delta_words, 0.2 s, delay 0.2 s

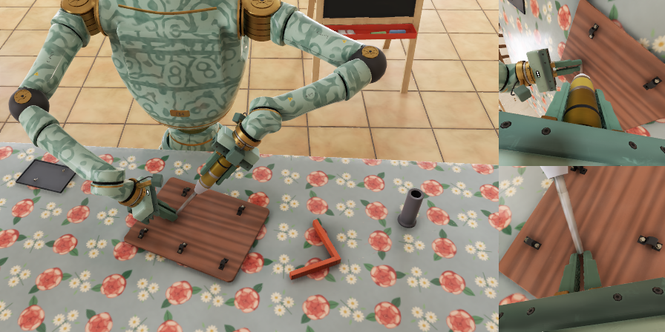R -215 985 805, 59 79 16, 26 0 -96, 8. L -101 869 835, -63 75 -18, 78 62 -14, 37. Base. Camera 1012, -1 71 71, 100 1 0

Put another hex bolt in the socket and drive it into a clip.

R left 9 up 12 near 2 tipaway 0 open 5 L right 3 up 5 away 1 tipaway 0 close 10 B500500500
